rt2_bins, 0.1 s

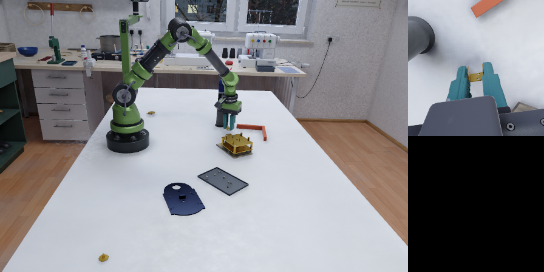R 429 138 32, 6 8 -100, 87 -50 1, 20. Camera 222 -1189 571, 7 91 -41, 100 -5 4

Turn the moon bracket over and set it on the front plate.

0 128 128 127 128 128 128 205
